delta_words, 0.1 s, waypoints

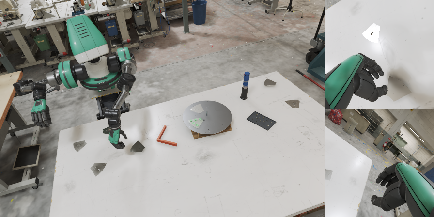R -745 797 882, 10 91 -40, 23 -42 -88, 31, tips 15 24 124, 21 70 125, 4 70 125, -12 71 122, -28 73 109. L -348 945 840, 40 86 31, 68 -50 53, 24, tips 15 -27 124, 21 -66 126, 4 -67 126, -12 -67 122, -28 -69 109. Base. Camera 1064, -8 66 75, 99 13 0

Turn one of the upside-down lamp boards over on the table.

R right 1 tipaway 0 close 1t500500500i500500500m500499500r500500500l500500500 L right 10 down 50 open 1t500500500i500500500m500500500r500500500l500500500 B500500500
